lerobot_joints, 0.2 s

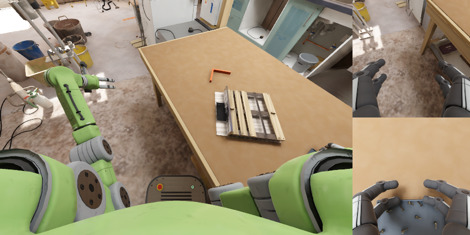R joints 79 -17 90 38 42 -99 98, 235 -716 775, 29 -42 -86, -82 -57 0, 46, tips 18 -31 131, 18 31 131, -18 31 131, -18 -31 130. L joints 31 -6 86 37 48 -94 92, 631 427 848, 67 1 -74, 2 -100 0, 112, tips 18 64 146, 18 -64 147, -18 -64 146, -18 64 147. Torso joints 506. Base. Head 0 58. Camera 102 -1 1339, 53 0 -85, 0 -100 0
{"right_j1.pos": 79.0, "right_j2.pos": -17.1, "right_j3.pos": 90.1, "right_j4.pos": 37.8, "right_j5.pos": 42.4, "right_j6.pos": -99.3, "right_j7.pos": 98.3, "right_grip.pos": 37, "right_thumb_x.pos": 18.4, "right_thumb_y.pos": -31.2, "right_thumb_z.pos": 130.8, "right_index_x.pos": 18.4, "right_index_y.pos": 31.2, "right_index_z.pos": 131.1, "right_middle_x.pos": -18.4, "right_middle_y.pos": 30.7, "right_middle_z.pos": 130.5, "right_ring_x.pos": -18.4, "right_ring_y.pos": -31.2, "right_ring_z.pos": 130.5, "left_j1.pos": 30.7, "left_j2.pos": -5.9, "left_j3.pos": 85.6, "left_j4.pos": 36.8, "left_j5.pos": 48.0, "left_j6.pos": -94.2, "left_j7.pos": 91.8, "left_grip.pos": 89, "left_thumb_x.pos": 18.4, "left_thumb_y.pos": 64.1, "left_thumb_z.pos": 146.5, "left_index_x.pos": 18.4, "left_index_y.pos": -63.7, "left_index_z.pos": 146.6, "left_middle_x.pos": -18.4, "left_middle_y.pos": -64.4, "left_middle_z.pos": 146.4, "left_ring_x.pos": -18.4, "left_ring_y.pos": 64.3, "left_ring_z.pos": 146.9, "t1.pos": 506.3, "forward.pos": 0.0, "left.pos": 0.0, "turn_left.pos": 0.0, "pan.pos": 0.0, "tilt.pos": 57.9}

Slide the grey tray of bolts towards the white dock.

{"right_j1.pos": 79.2, "right_j2.pos": -18.6, "right_j3.pos": 92.5, "right_j4.pos": 35.1, "right_j5.pos": 41.5, "right_j6.pos": -97.6, "right_j7.pos": 97.0, "right_grip.pos": 36, "right_thumb_x.pos": 18.4, "right_thumb_y.pos": -30.6, "right_thumb_z.pos": 130.8, "right_index_x.pos": 18.4, "right_index_y.pos": 31.2, "right_index_z.pos": 131.1, "right_middle_x.pos": -18.4, "right_middle_y.pos": 33.4, "right_middle_z.pos": 131.8, "right_ring_x.pos": -18.4, "right_ring_y.pos": -33.1, "right_ring_z.pos": 131.0, "left_j1.pos": 30.7, "left_j2.pos": -5.8, "left_j3.pos": 84.8, "left_j4.pos": 37.9, "left_j5.pos": 48.1, "left_j6.pos": -94.4, "left_j7.pos": 92.1, "left_grip.pos": 89, "left_thumb_x.pos": 18.4, "left_thumb_y.pos": 64.1, "left_thumb_z.pos": 146.5, "left_index_x.pos": 18.4, "left_index_y.pos": -64.1, "left_index_z.pos": 146.6, "left_middle_x.pos": -18.4, "left_middle_y.pos": -64.2, "left_middle_z.pos": 146.4, "left_ring_x.pos": -18.4, "left_ring_y.pos": 64.3, "left_ring_z.pos": 146.9, "t1.pos": 507.4, "forward.pos": 0.1, "left.pos": 0.0, "turn_left.pos": 0.0, "pan.pos": 0.0, "tilt.pos": 57.9}
